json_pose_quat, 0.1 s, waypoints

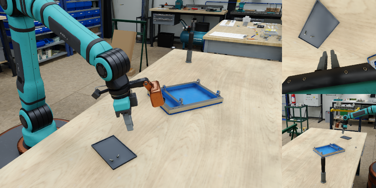R 690 -191 91, 20 7 -98, -35 94 0, 12. Base. Camera 928 -765 518, -29 85 -44, 94 33 0
{"arm": {"position": [0.690, -0.191, 0.091], "rotation": [0.105, -0.177, 0.978, 0.019], "gripper": 0.012}, "base": [0.000, 0.000, 0.000]}

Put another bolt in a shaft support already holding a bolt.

{"arm": {"position": [0.685, -0.206, 0.087], "rotation": [0.167, -0.297, 0.938, 0.056]}, "base": [0.000, -0.001, 0.000]}
